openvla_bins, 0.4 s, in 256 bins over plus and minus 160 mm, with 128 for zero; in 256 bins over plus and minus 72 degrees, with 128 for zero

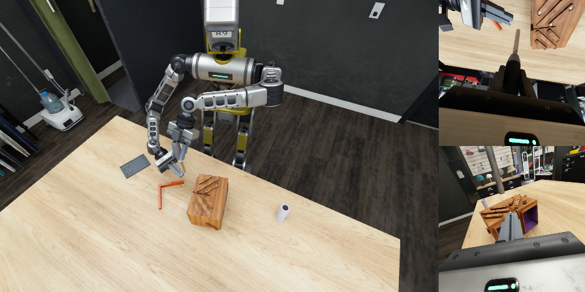R -177 128 969, 71 59 -39, -70 57 -42, 2. L -158 35 817, -27 88 39, 83 41 -37, 29. Base. Camera 1000, -3 -62 -78

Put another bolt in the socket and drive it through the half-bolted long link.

128 128 128 128 128 128 0 113 129 145 128 128 128 45 128 128 128
